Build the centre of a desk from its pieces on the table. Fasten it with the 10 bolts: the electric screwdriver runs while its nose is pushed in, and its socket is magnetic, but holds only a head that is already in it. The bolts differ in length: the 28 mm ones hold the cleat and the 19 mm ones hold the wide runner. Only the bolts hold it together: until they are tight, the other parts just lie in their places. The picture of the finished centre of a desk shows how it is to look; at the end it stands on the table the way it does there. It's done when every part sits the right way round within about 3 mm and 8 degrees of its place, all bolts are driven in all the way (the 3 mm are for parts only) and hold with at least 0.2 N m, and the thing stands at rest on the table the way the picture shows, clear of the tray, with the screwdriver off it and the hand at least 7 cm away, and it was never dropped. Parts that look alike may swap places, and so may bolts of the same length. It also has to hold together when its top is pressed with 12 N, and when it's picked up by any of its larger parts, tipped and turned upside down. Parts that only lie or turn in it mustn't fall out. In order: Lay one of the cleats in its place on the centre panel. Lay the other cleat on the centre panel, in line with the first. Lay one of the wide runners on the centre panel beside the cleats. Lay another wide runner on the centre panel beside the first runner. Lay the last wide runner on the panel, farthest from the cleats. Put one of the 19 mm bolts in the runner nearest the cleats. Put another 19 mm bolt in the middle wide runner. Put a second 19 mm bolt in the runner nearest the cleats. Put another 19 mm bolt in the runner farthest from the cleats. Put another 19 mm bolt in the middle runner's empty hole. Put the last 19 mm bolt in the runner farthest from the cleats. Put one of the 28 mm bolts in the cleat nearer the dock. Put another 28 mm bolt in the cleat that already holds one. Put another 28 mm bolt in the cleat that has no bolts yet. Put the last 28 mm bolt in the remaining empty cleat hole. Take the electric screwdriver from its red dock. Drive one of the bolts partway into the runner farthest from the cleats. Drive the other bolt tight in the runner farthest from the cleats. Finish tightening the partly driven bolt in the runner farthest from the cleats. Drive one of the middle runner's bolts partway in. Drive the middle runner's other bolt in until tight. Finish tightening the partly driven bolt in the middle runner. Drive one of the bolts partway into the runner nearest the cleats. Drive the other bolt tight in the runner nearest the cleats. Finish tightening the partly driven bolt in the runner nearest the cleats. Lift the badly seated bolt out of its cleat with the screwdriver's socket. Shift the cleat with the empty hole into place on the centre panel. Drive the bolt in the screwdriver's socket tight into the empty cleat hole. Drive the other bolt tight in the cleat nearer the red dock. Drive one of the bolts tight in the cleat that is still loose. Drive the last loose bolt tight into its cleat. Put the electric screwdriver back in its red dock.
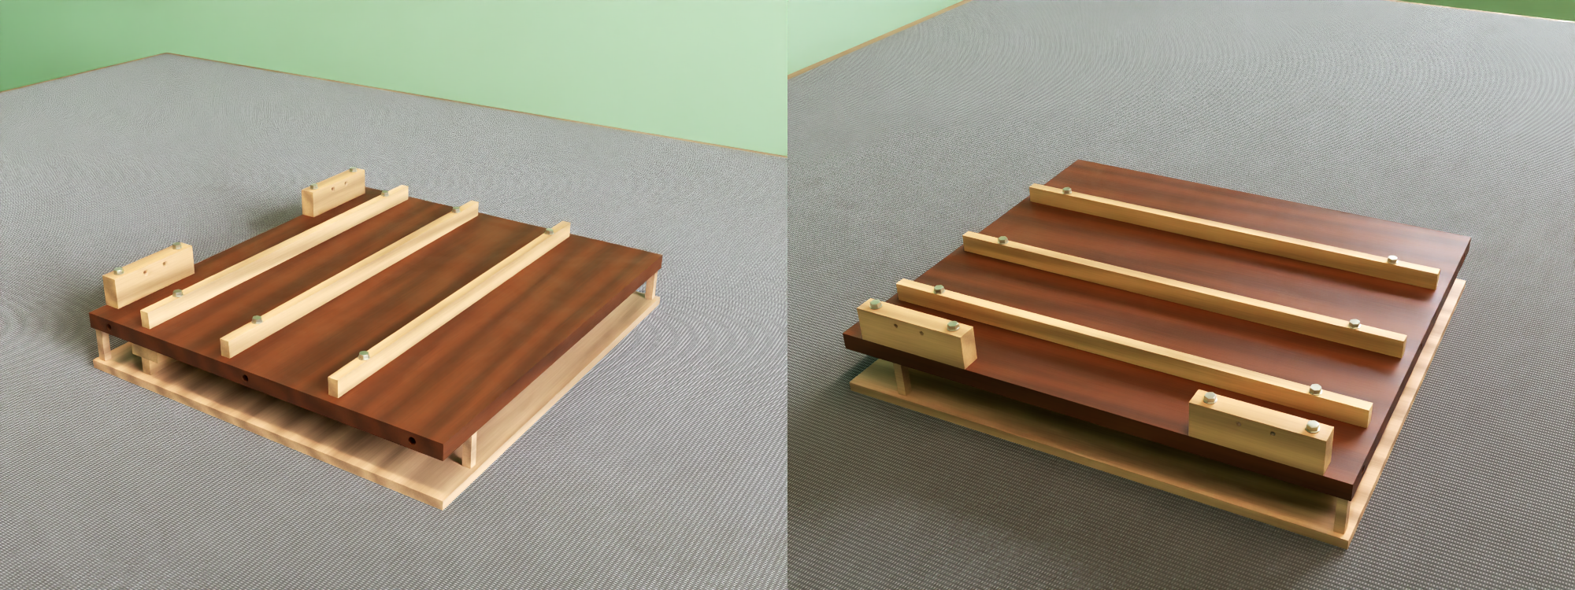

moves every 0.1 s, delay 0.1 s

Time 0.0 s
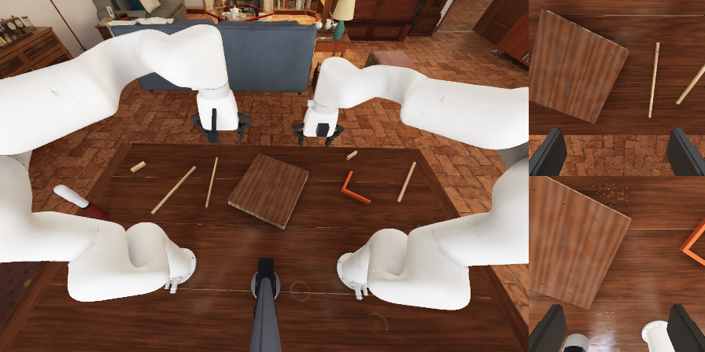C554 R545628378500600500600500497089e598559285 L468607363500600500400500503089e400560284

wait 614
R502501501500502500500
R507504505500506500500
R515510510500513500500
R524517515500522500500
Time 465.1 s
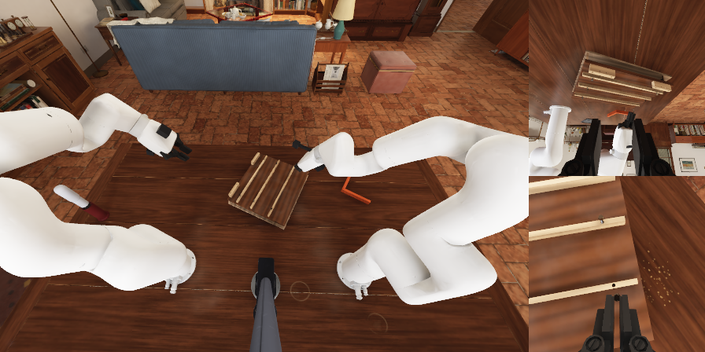C554 R538676391459585533561500579005e603564304 L423639377564577498503500600030e404560278

R499507501
hold
R500500500501500500500
hold
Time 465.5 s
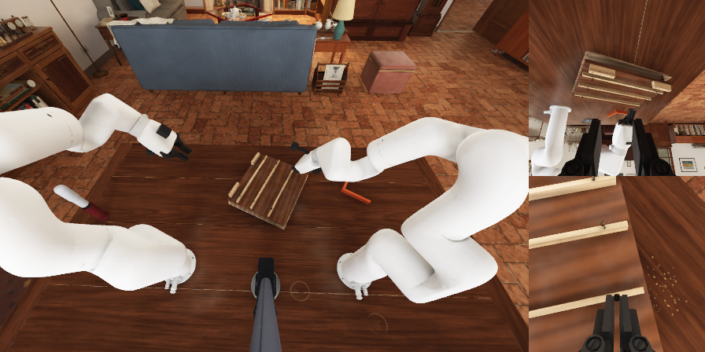C554 R537679391458584535563499578005e603565309 L423639377564577498503500600030e404560278

hold
R500500500
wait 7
R499501501
R499502501
hold
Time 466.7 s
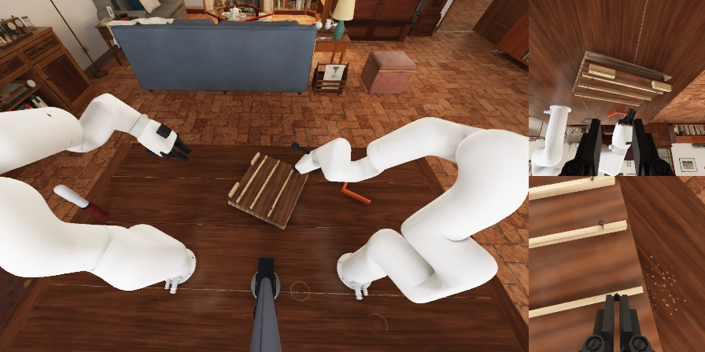C554 R537679391458584535563499578005e603565309 L423639377564577498503500600030e404560278

hold
hold
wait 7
R500501500
hold
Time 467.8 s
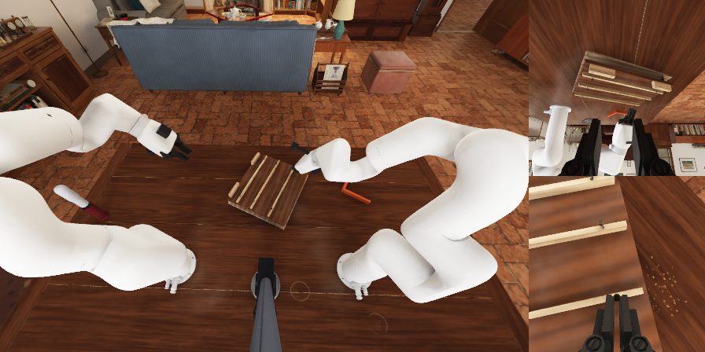C554 R537679391458584535563499578005e603565310 L423639377564577498503500600030e404560278

R500502500
R500502500
R500502500
R500502500
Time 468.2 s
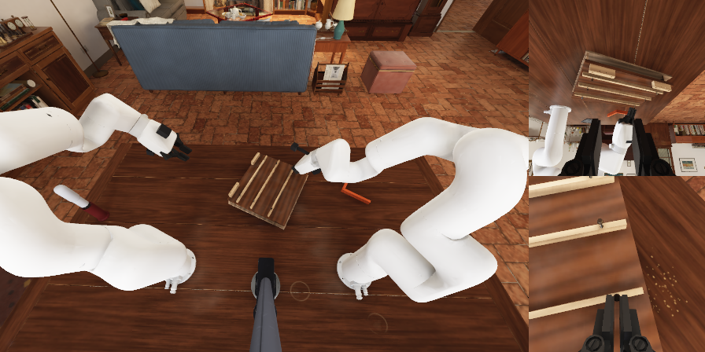C554 R537680391458584535563499578005e603566310 L423639377564577498503500600030e404560278

R500502500
R500502500
R500502500
R500502500
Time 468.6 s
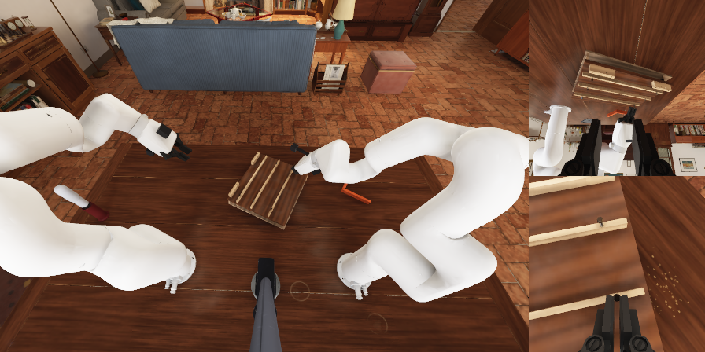C554 R537681391458584535563499578005e603566311 L423639377564577498503500600030e404560278

R500502500
R500502500
R500502500
R500502500
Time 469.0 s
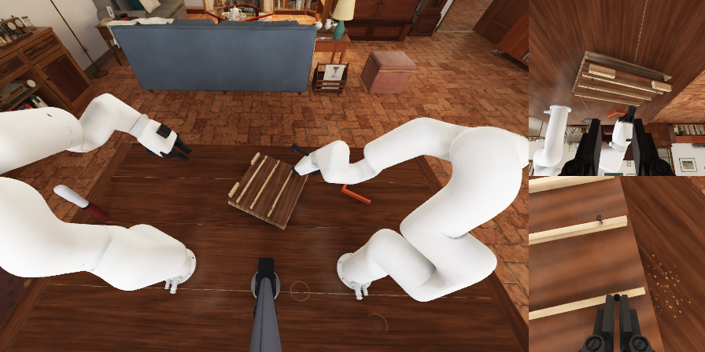C554 R537682391458584535563499578005e602566312 L423639377564577498503500600030e404560278

R500502500
R500502500
hold
hold
